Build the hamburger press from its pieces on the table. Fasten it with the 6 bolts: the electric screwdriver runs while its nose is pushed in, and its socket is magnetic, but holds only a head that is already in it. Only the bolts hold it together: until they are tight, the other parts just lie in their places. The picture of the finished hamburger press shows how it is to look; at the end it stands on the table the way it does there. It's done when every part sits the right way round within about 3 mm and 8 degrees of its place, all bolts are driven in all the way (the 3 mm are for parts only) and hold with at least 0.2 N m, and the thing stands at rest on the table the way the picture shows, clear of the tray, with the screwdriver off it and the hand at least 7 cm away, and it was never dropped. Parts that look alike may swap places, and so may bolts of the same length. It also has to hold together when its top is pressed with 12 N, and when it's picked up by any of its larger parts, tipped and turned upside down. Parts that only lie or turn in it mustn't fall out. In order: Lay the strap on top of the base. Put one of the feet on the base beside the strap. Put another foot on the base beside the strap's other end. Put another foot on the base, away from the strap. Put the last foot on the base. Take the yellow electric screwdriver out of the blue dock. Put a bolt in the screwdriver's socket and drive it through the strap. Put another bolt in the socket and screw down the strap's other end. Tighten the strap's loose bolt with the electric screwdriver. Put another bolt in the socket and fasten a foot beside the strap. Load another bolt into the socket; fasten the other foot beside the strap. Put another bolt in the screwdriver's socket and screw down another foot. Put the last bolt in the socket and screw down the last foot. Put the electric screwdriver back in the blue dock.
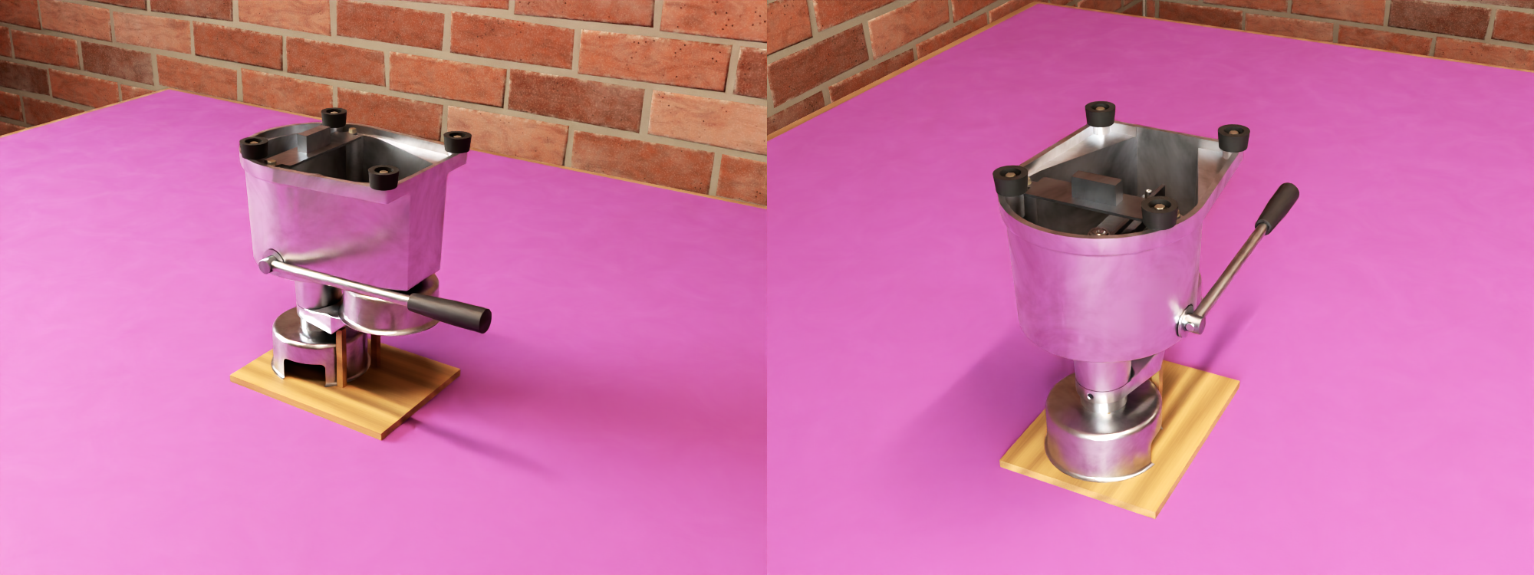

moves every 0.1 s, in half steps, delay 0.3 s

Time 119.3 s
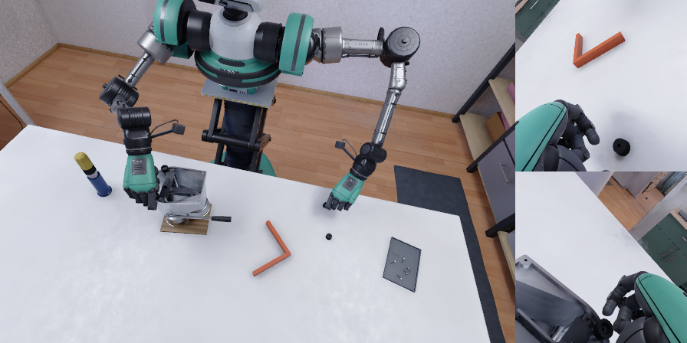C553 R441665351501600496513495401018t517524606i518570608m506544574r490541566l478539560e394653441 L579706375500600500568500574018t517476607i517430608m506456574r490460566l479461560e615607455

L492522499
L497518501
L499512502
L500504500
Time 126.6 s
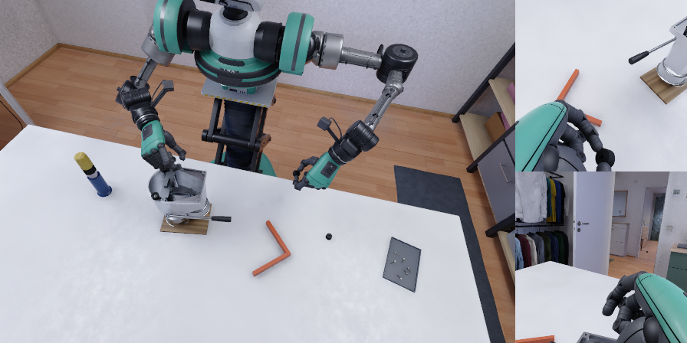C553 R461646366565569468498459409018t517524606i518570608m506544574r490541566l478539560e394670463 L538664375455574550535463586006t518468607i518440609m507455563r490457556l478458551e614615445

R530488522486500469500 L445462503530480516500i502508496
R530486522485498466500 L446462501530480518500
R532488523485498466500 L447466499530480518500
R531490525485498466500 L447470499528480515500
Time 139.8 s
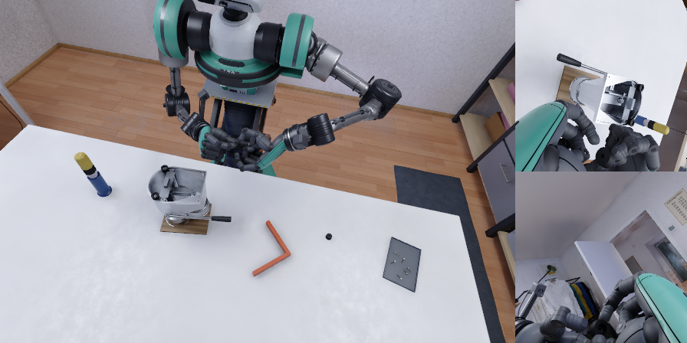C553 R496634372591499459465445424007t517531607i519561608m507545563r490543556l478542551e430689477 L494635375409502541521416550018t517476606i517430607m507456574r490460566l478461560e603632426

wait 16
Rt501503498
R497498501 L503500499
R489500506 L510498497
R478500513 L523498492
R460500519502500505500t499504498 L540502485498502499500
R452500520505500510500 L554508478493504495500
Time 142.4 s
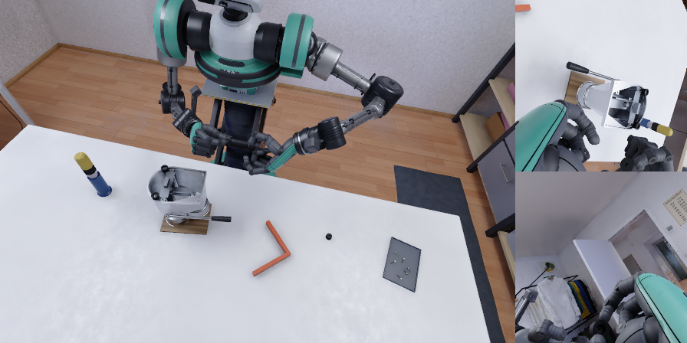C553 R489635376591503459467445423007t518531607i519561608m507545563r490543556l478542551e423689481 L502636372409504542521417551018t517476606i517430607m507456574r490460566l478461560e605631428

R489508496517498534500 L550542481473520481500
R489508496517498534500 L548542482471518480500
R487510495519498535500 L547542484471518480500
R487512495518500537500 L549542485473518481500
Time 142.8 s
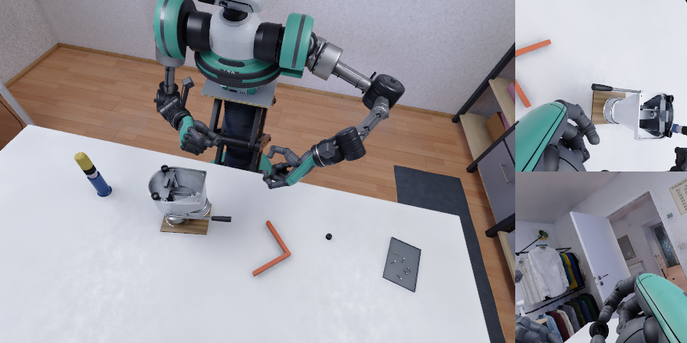C553 R483637376589524461477448417007t518531607i519560608m507545563r490543556l478542551e420688479 L513643367415519549518423561018t517476606i517430607m507456574r490460566l478461560e606631429

R489510496516500536500 L549540485472518483500
R491510496517498534500 L550540483472518483500
R491510496519498535500 L550540483473518481500
R491510495519498535500 L551540485473518481500
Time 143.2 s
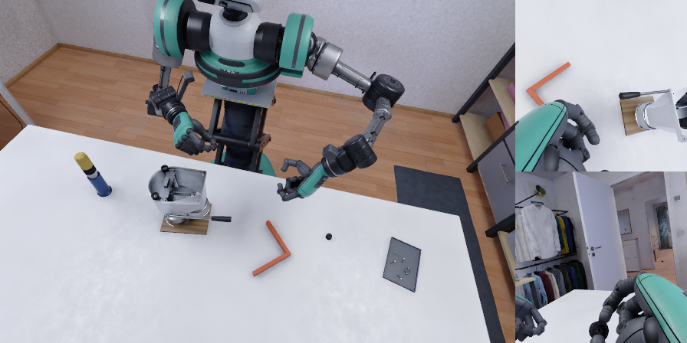C553 R480641376579552467492457410007t518531607i519560608m507545563r490543556l478542551e414684469 L526654363428543554518436575018t517476606i517430607m507456574r490460566l478461560e606631430

R492510493517498534500 L548540486471518480500
R494510493517500534500 L547540488470518482500
R493512495517500534500 L546542488472518483500
R491512496519498535500 L547544488473518481500
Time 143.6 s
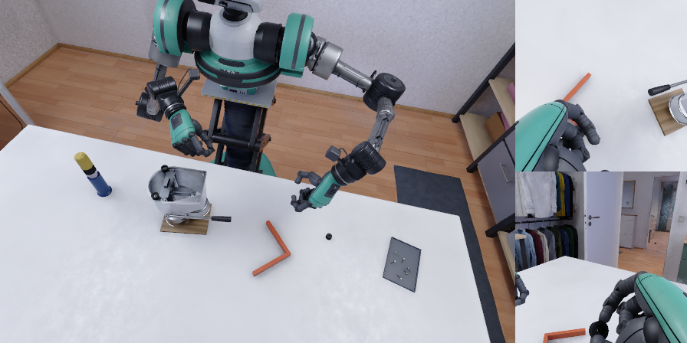C553 R478644375565572475501466406007t518531607i519560608m507545563r490543556l478542551e410677457 L535662360440559553521447582018t517476606i517430607m507456574r490460566l478461560e607630431

R491512496519498535500 L546546486473518481500
R493512497517498534500 L547544484472516483500
R494512498517498534500i500493497 L548542486472516483500
R495512496516500536500 L547540488471518480500
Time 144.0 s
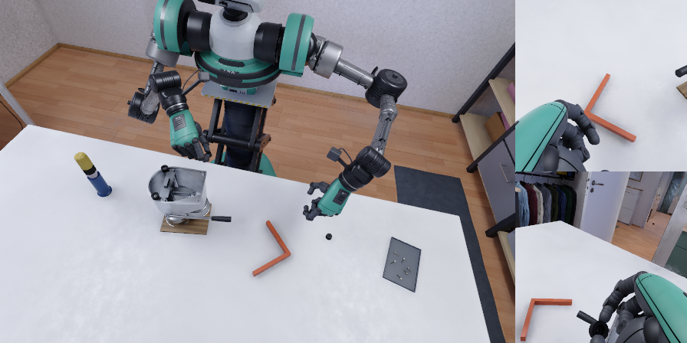C553 R475647374546588485508479403007t518531607i519560608m507545563r490543556l478542551e408669446 L546671357455576546526462589018t517476606i517430607m507456574r490460566l478461560e608629434

R494514493516500536500 L550542487471518480500
R494518493517498534500 L551544483472518483500
R495522496516498530500e503460471 L551542483472518483500
R494526498514500525500e493464480 L547542484472518483500
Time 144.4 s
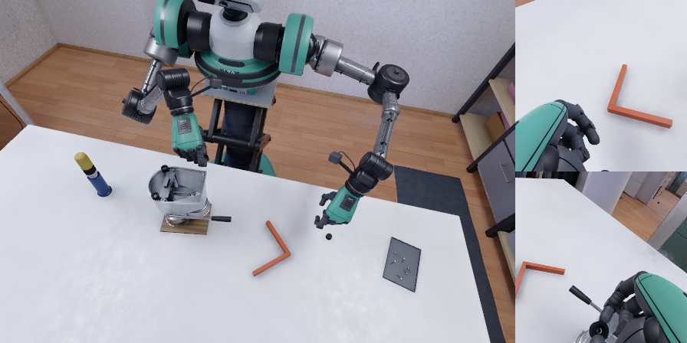C553 R473651374519598499513497401007t518531607i518560608m507545563r490543556l478542551e409661437 L558682353474591532535478591018t517476606i517430607m507456574r490460566l478461560e610627437

R494526498507500516500 L546542486471518480500
R498522499 L543544489473516481500
R500514500 L535548492479512488500
L527550497486508492500
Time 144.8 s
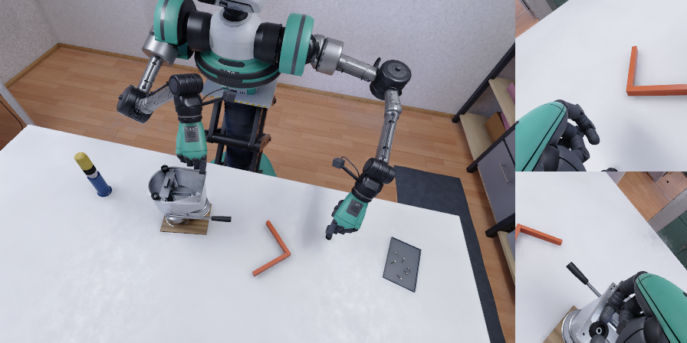C553 R471655373497599511513511401007t518531607i518560608m507545563r490543556l478542551e410653431 L569692348489598516545491589018t517476606i517430607m507456574r490460566l478461560e612625440

L513540501493504495500
L504524501
L499512502
hold
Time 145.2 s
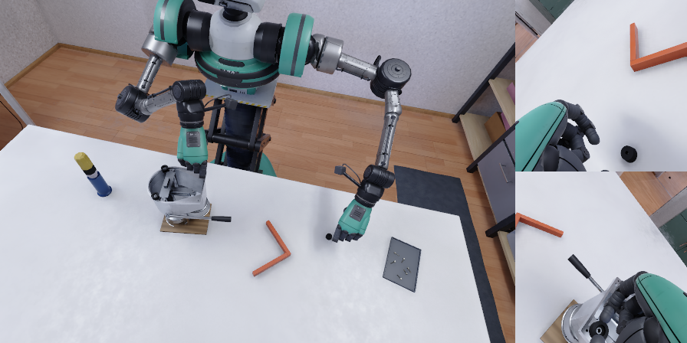C553 R470659373495599511513512402007t518531607i518560608m507545563r490543556l478542551e410653432 L577702346499600501553499585018t517476606i517430607m507456574r490460566l478461560e612625441

hold
hold
Rt499505496
hold
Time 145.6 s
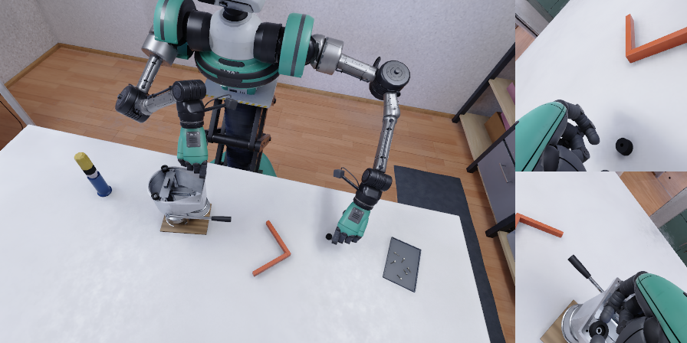C553 R470659373495599511513512402007t518531607i518560608m507545563r490543556l478542551e410653432 L578705346500600500553499585018t517476606i517430607m507456574r490460566l478461560e612626441

Ri501494497
hold
hold
Rt500504497
hold
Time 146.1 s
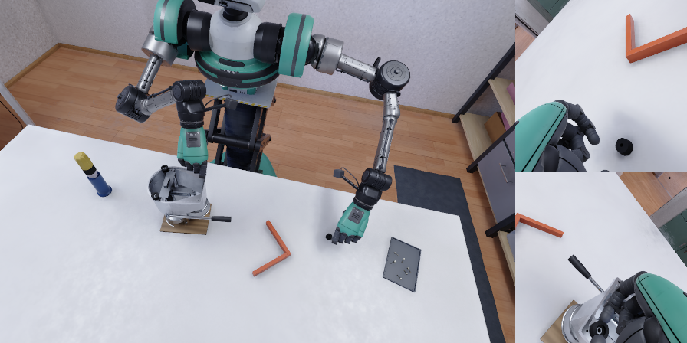C553 R470659373495599511513512402007t517531607i518561608m507545563r490543556l478542551e410653432 L578705346500600500553499585018t517476606i517430607m507456574r490460566l478461560e612626441

hold
hold
hold
hold
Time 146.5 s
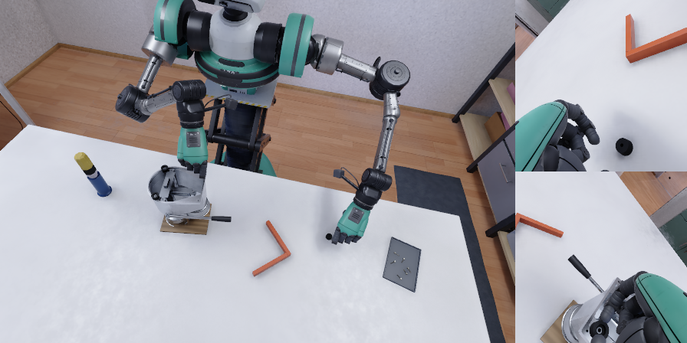C553 R470659373495599511513512402007t517531607i518561608m507545563r490543556l478542551e410653432 L578705346500600500553499585018t517476606i517430607m507456574r490460566l478461560e612626441

R500502500
R502504501
R502508501
R502508501i501493496
R499510502
R499510502
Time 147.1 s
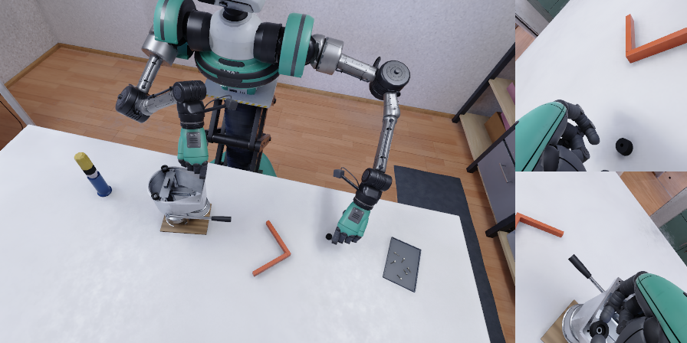C553 R470659373495599511513512402007t517531607i518561608m507545563r490543556l478542551e410653432 L578705346500600500553499585018t517476606i517430607m507456574r490460566l478461560e612626441

R500510500
R500510500i501493497
R501510503
R501508503
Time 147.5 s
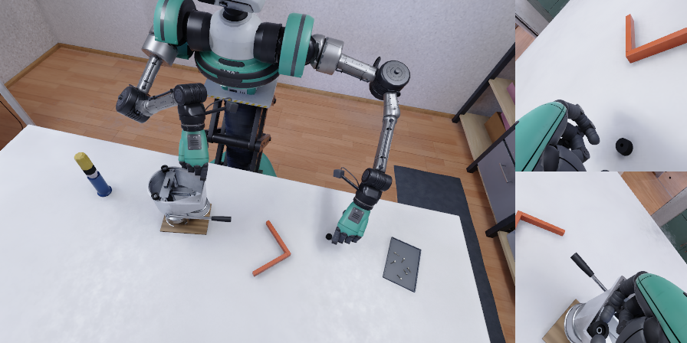C553 R470662373495599511513512402007t518531607i518561608m507545563r490543556l478542551e409654433 L578705346500600500553499585018t517476606i517430607m507456574r490460566l478461560e612626441

hold
Rt499504497
hold
hold
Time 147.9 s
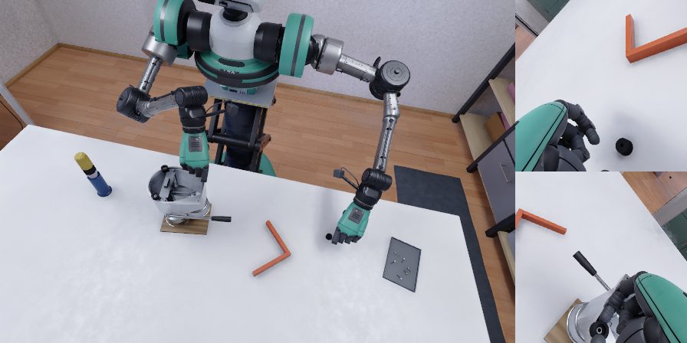C553 R471663373495599511513512402007t518531607i518561608m507545563r490543556l478542551e409655433 L578705346500600500553499585018t517476606i517430607m507456574r490460566l478461560e612626441

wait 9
Rt499503498i501494497
Rt500501499i501497499
Rt500499500i500501500
hold
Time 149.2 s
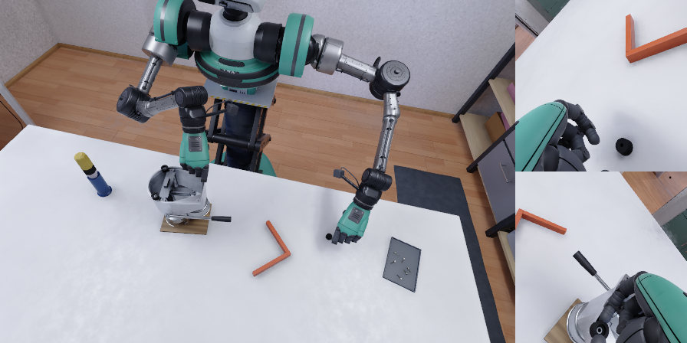C553 R471663373495599511513512402007t517531607i518561608m507545563r490543556l478542551e409655433 L578705346500600500553499585018t517476606i517430607m507456574r490460566l478461560e612626441

Rt500498500i499502500
Rt500497500i500503500
Rt499495500i499505500m500500501r500500501
Rt499495500i499507500m500499505r500497503l500500503
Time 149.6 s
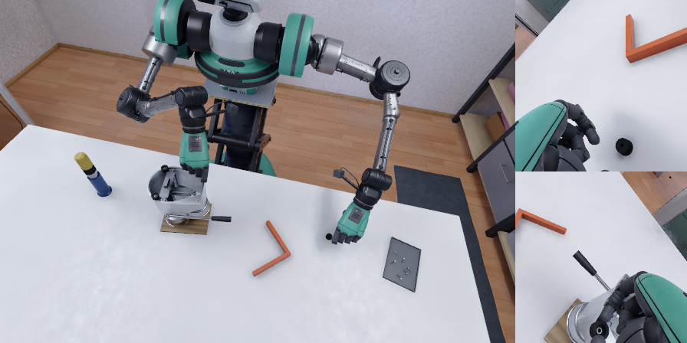C553 R471663373495599511513512402008t517530607i518562608m507545563r490543556l478542551e409655433 L578705346500600500553499585018t517476606i517430607m507456574r490460566l478461560e612626441

Rt500497500m500500506r500498506l500499503
Rm500500506r500499504l501498506
Rm500500506r500500503l500499503
Ri500500499m500499505r500500502l500500503
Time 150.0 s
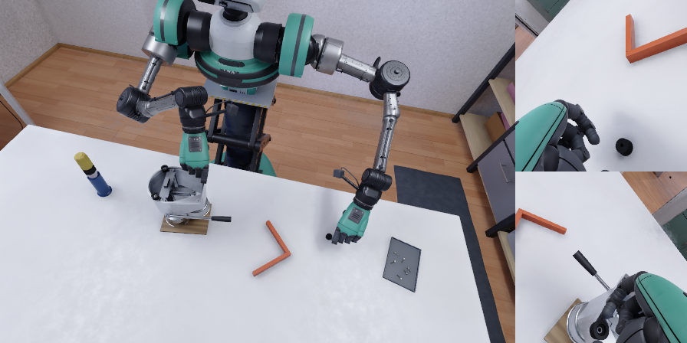C553 R471664373495599511513512402016t517525607i517568608m507544566r490541558l478542553e409655433 L578705346500600500553499585018t517476606i517430607m507456574r490460566l478461560e612626441

Rr500500502l500500502
Rr500500502
Rr500500502
Rr500500502l500499501
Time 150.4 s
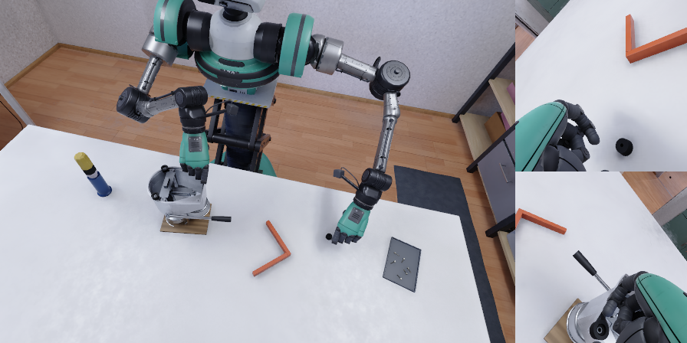C553 R471663373495599511513512402017t517524607i517570608m507543574r490540563l478540558e409655433 L578705346500600500553499585018t517476606i517430607m507456574r490460566l478461560e612626441

Rr500500502
hold
Rl501500501
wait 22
L496502500
L491506501
L481514499
L473520498
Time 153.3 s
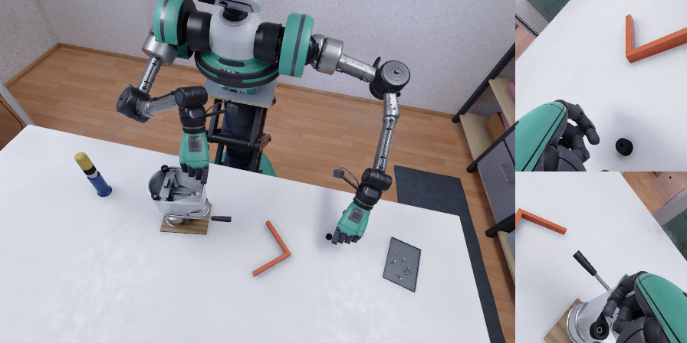C553 R471663373495599511513512402017t517524607i517570607m507543574r490540566l479539560e409655433 L578705346500600500553499585018t517476606i517430607m507456574r490460566l478461560e612626441

L475524499
L483526500
L494522500
L497516501
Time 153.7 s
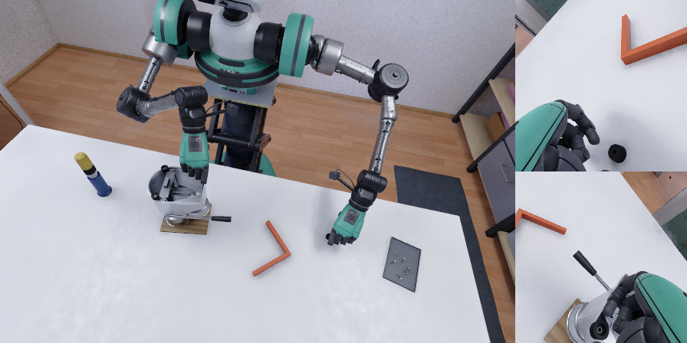C553 R471663373495599511513512402017t517524607i517570607m507543574r490540566l479539560e409655433 L574708346500600500553499585018t517476606i517430607m507456574r490460566l478461560e611629440

L502508501
hold
hold
Lt500498500i500501500
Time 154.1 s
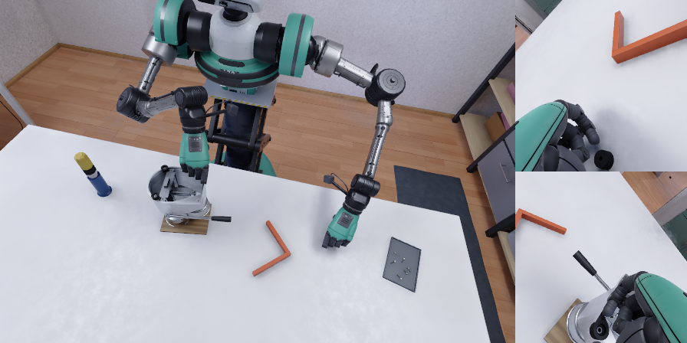C553 R471663373495599511513512402017t517524607i517570607m507543574r490540566l479539560e409655433 L572712346500600501553499585018t517476606i517430607m507456574r490460566l478461560e610632439

Lt501495500i500505500
hold
Li500505500
Li501505500
Lt500499500
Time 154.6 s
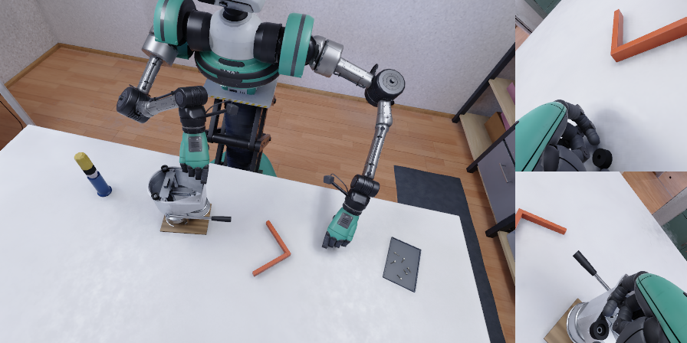C553 R471663373495599511513512402017t517524607i517570607m507543574r490540566l479539560e409655433 L572713346500600500553499585015t517474606i517432607m507456574r490460566l478461560e610632439

Lt500498500i501505500
Lt500497500i500505500
Lt500500499i500501500
Lt500498498i500502498m500500499r500500499l501500498
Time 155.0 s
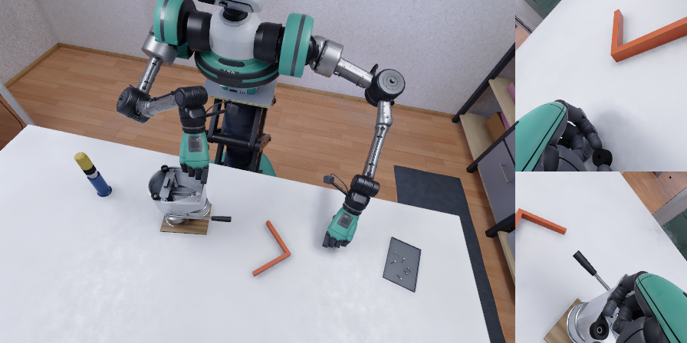C553 R471663373495599511513512402017t517524607i517570607m507543574r490540566l479539560e409655433 L572713346500600500553499585009t518471606i518438608m507456574r490460566l478461560e610632439

Lt500495497i501504497m500500497r500500497l501500497
L500500500t500494498i501505497
Lt500494498i501507497m500500497r500500497l501500497
Lm500500497r500500497
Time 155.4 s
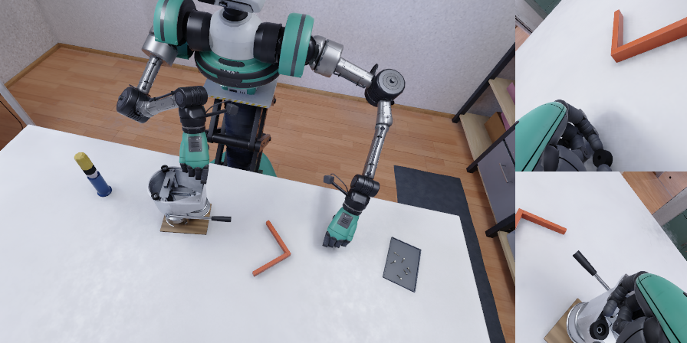C553 R471663373495599511513512402017t517524607i517570607m507543574r490540566l479539560e409655433 L572713346500600500553499585007t518470606i518439608m507456574r490460566l479461560e610632439

Lm500500497l500500498
Lm500500497r500500497l500500498
Lm500500497l500500498
Lm500500497r500499497l500499498
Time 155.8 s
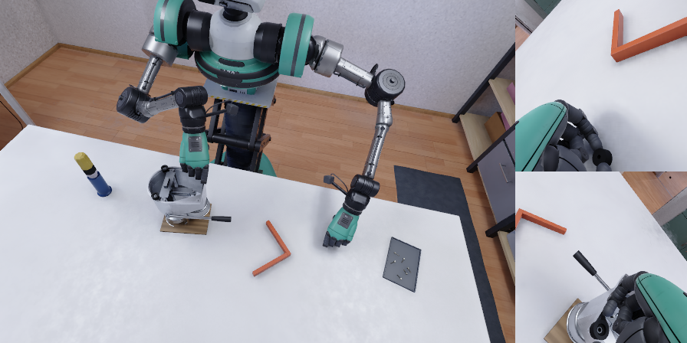C553 R471663373495599511513512402017t517524607i517570607m507543574r490540566l479539560e409655433 L572713346500600500553499585006t518469606i518439608m507456570r490460562l479461556e610632439

Lm500500497l500499498
Lr500499498
Lm500499498l500499499
Lr499499499l500499499
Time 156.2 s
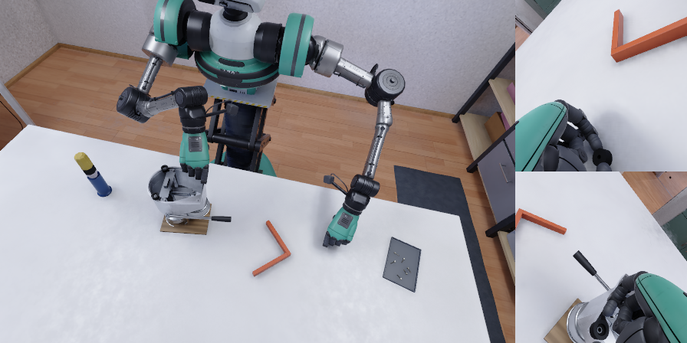C553 R471663373495599511513512402017t517524607i517570607m507543574r490540566l479539560e409655433 L572713346500600500553500585006t518469607i518439608m507456566r490460559l479461554e610632439

hold
Lr500499499l500499499
Lr500499499
hold
hold
Lr500499500
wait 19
R500494500 L500496500
R500486500 L500488500
R500470500499500497500 L498468499502498501500
R499452502497500492500 L494446500504498501500
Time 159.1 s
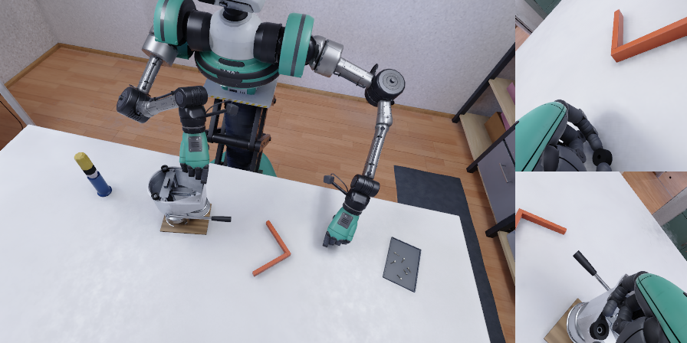C553 R471663373495599511513512402017t517524607i517570607m507543574r490540566l479539560e409655433 L572713346500600500553500585007t518469607i518439608m507455563r490457556l478458551e610632439

R501448503493500484500e482480495 L482434502510494506500
R502462505488502476500e468492511 L464436510519488512500
R501478509484502470500 L451440515526484516500
R502484511483500466500 L448446518527482519500t500495498
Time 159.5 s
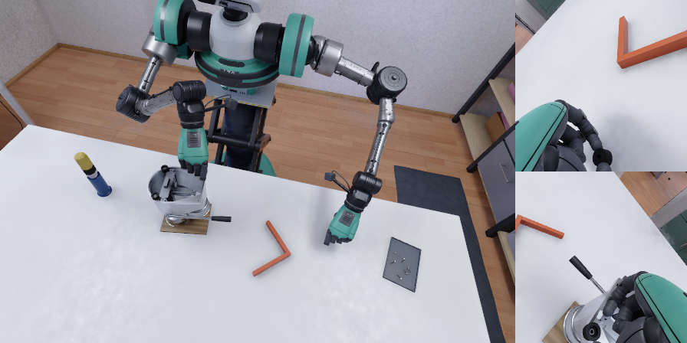C553 R471659373496599511513511401017t517524607i517570607m507543574r490540566l479539560e410654432 L572709346500600501553499585007t518469606i518439608m507455563r490457556l478458551e611629439

R503486510483500466500 L447452520527482519500
R501486509483502466500 L445452520528482517500
R501486509483502468500 L443454519530482518500
R501488509483500468500 L446452518529482520500
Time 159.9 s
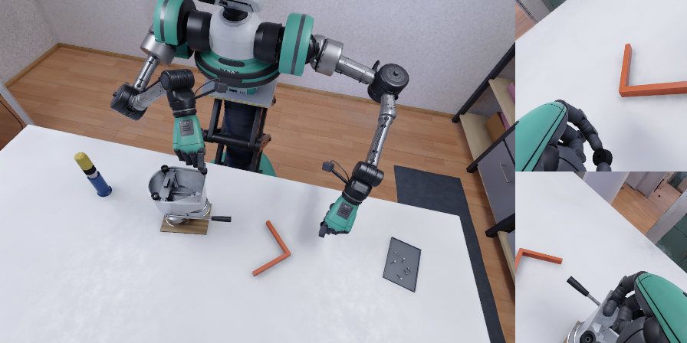C553 R472652374517599500513497401017t517524607i517570607m507543574r490540566l479539560e404656437 L562694349488598517544490589007t518469607i518439608m507455563r490457556l478458551e611628438

R503488508485500466500 L448452518529482520500
R504488506485502466500 L449452521529482520500
R504488506483502468500 L450452519528482517500
R505488508483502468500 L448452518528482517500
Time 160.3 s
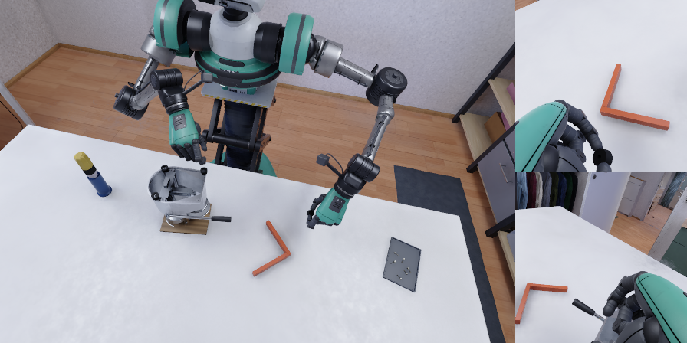C553 R473649375537592489510484402017t517524607i517570607m507543574r490540566l479539560e400664446 L552686353475592531535479591007t518469607i518439608m507455563r490457556l478458551e609629436

R505488508483500466500 L446454518529482520500
R505488508483500466500 L447456516529482520500
R504490506483502466500 L447456516527482519500
R504490506483502466500 L445454520527482519500
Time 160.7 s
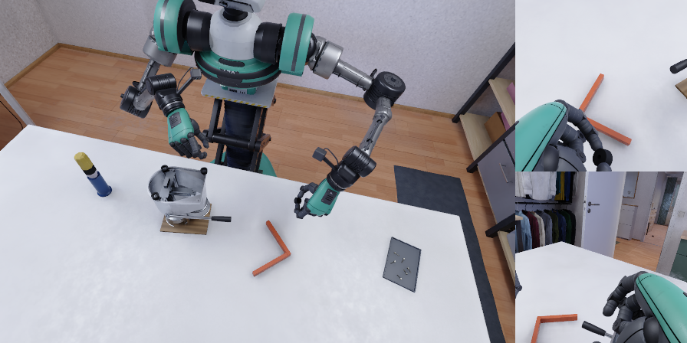C553 R475645377560577477503469405017t517524607i517570607m507543574r490540566l479539560e400672457 L539674358456577545526462589007t518469607i518439608m507455563r490457556l478458551e607631433

R502492505483502468500 L446454522530482518500
R504490506483502468500 L447454520530482518500
R506490507483500466500 L446456518527482519500e494500489
R508490507483500466500 L448456518527482519500
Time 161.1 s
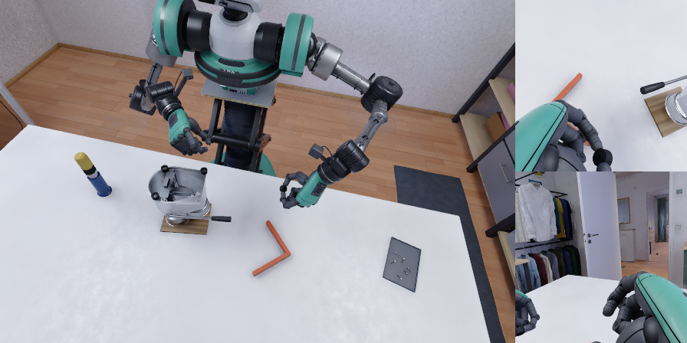C553 R477642378576557468494458409017t517524607i517570607m507543574r490540566l479539560e402679469 L527664362440560552520448583007t518469607i518439608m507455563r490457556l478458551e605633430

R507492505483502468500 L447456520527482519500
R509490505483502468500 L446452522529482520500
R509490504483500466500 L446452522529482520500
R515490501483500466500 L445452521527482519500
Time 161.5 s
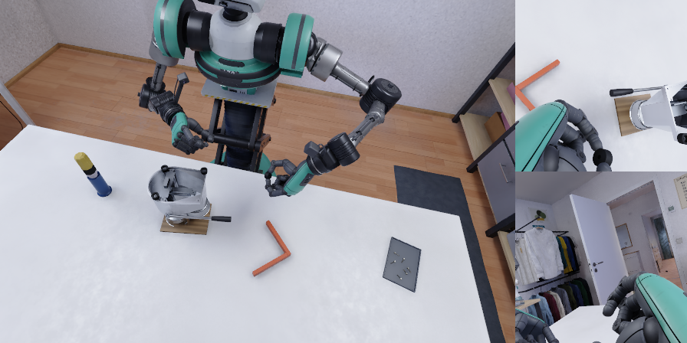C553 R478640378586536463484451414017t517524607i517570607m507543574r490540566l479539560e407684479 L516655366427543554518436575007t518469607i518439608m507455563r490457556l478458551e604633428

R526492493487502473500 L446454522528482517500
R542494486491502484500 L449456521526484516500
R545496483497500492500 L461464517520486514500
R535498486 L473474513513490511500
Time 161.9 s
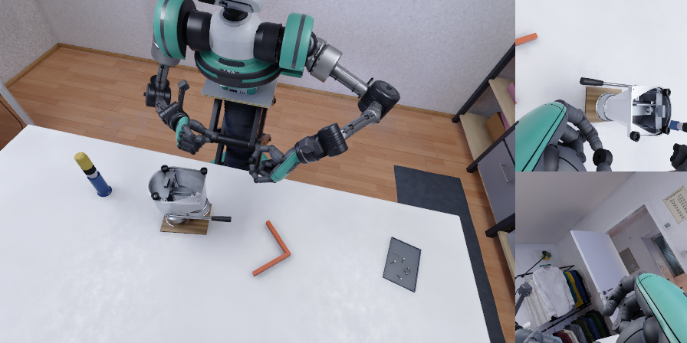C553 R480636379591507459469446422017t517524607i517570607m507543574r490540566l479539560e410686484 L503643371415519549518423561007t518469607i518439608m507455563r490457556l478458551e603635426

R520500493 L486486509509496505500
R509498499 L494494504
L497498501502500501500
L500500500
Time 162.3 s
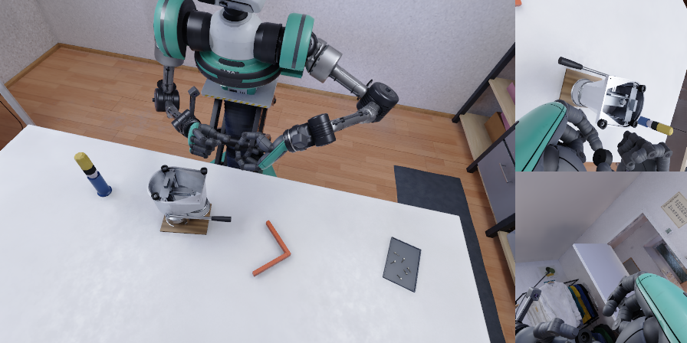C553 R489635376591498459464445424017t517524607i517570607m507543574r490540566l479539560e419688481 L494635374409503542521417551007t518469607i518439608m507455563r490457556l478458551e602635425

hold
hold
hold
hold
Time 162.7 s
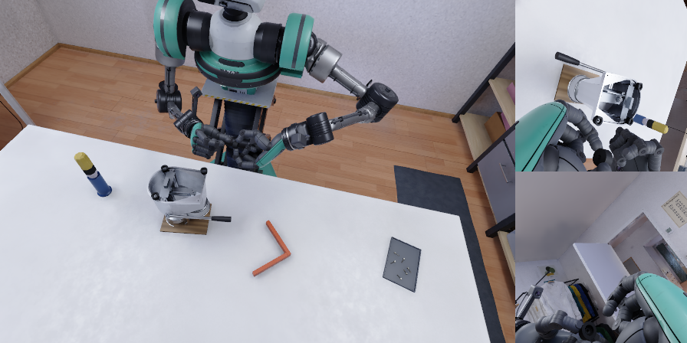C553 R490635376591498459464445424017t517524607i517570607m507543574r490540566l479539560e421688480 L493634375409501542521416549007t518469607i518439608m507455563r490457556l478458551e602635425

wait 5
R505498498
R513496494501498503500
R521494489
R527494487500498504500
R524494488
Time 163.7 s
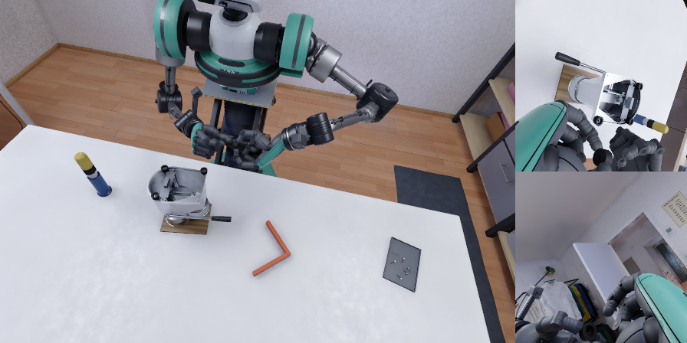C553 R490635375591498459465445424017t517524607i517570607m507543574r490540566l479539560e421688480 L493634375409502542521416549007t518469607i518439608m507455563r490457556l478458551e602635425

R519496490
R512500496
hold
hold
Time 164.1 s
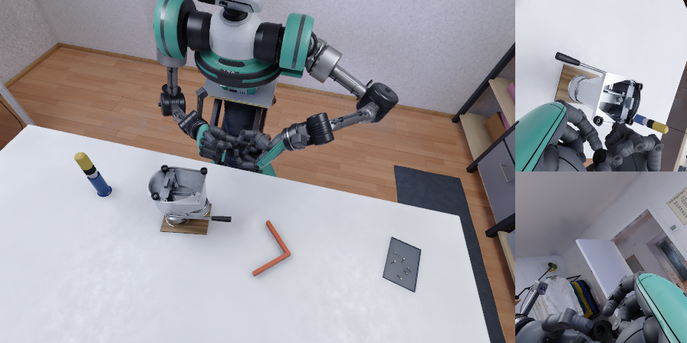C553 R495634373592501460467445423017t517524607i517570607m507543574r490540566l479539560e425688476 L493634375409502542521416549007t518469607i518439608m507455563r490457556l478458551e602635425

Rt500501499i500499500
Rt500505499i500495500
Rt500505500
Ri500495500
Ri500495500
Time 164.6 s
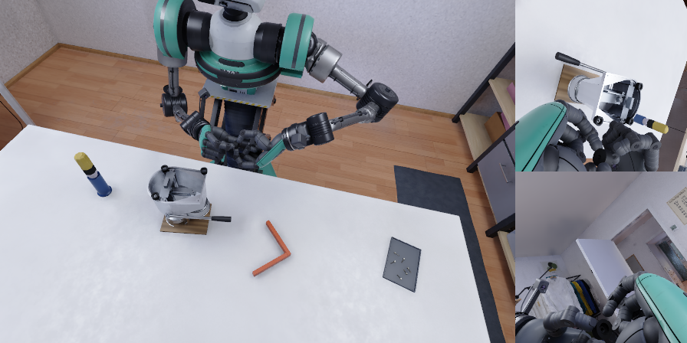C553 R496634373592501460467445423016t517525606i517569607m507543574r490540566l479539560e427689476 L493634375409502542521416549007t518469607i518439608m507455563r490457556l478458551e602635425

Rt500501500i500495500
Rt501502500i501495500
Rt500500499i500499499l500500499
Rt500502498i500497498m500500498r500500498l500500498
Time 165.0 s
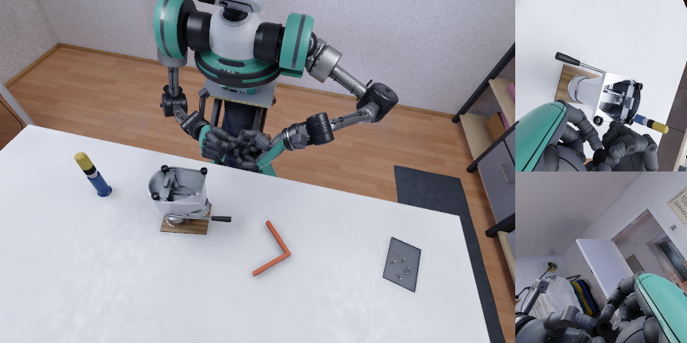C553 R496634373592501460467445423009t517529607i518563608m507543574r490540566l479539560e427689476 L493634375409502542521416549007t518469607i518439608m507455563r490457556l478458551e602635425

R500500500t500505497i501495497m500500497r500500497l500500497
Rm500500497r500500497
Rt500505498i501493497m500500497r500500497l501500497
Rm500500497r500500497
